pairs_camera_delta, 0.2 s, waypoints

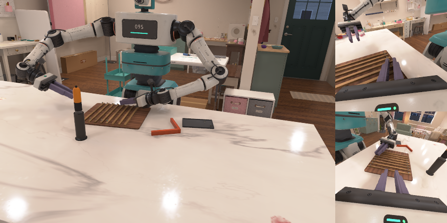R -474 -83 1249, 88 46 13, -6 36 -93, 25. L -239 -52 1360, -86 8 50, 46 -31 83, 13. Base. Camera 495, 4 -93 -37

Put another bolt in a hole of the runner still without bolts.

R: position x=+0 y=+0 z=+0 | L: position x=+10 y=-20 z=-14 rotation rx=-0.6 ry=+0.2 rz=-2.0 grip=+10
